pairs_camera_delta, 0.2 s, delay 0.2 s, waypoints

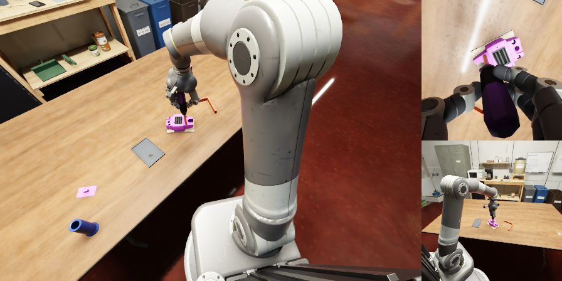R -120 -172 762, -10 43 89, -90 -43 10, 22, tips 0 -23 173, 30 10 175, 0 22 179, -30 99 175. Base. Camera 723, 0 -57 -82

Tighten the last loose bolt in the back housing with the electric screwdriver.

position x=+0 y=+4 z=+7 rotation rx=-0.1 ry=+0.7 rz=-0.4 grip=-15 thumb thumb_x=+0 thumb_y=+22 thumb_z=-10 index index_x=+0 index_y=-11 index_z=-5 middle middle_x=+0 middle_y=-23 middle_z=-9 ring ring_x=+0 ring_y=+0 ring_z=+0 | base forward=+0 left=+0 turn_left=+0.1
